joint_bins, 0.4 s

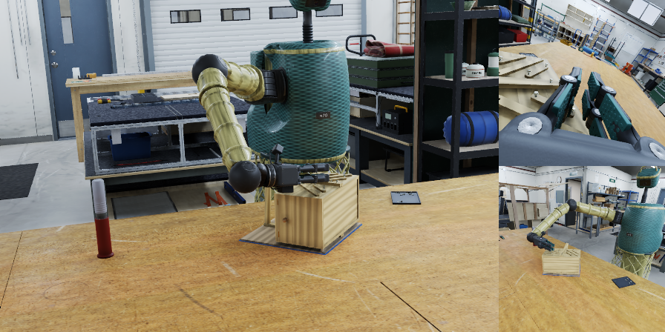R joints 108 35 25 62 40 -91 47, 877 -282 217, -13 99 -8, 98 14 13, 13. Torso joints 598. Base. Camera 2424 -895 626, -94 25 -22, 26 96 -5

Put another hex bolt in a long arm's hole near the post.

141 132 131 147 114 149 82 31 128 128 128 128
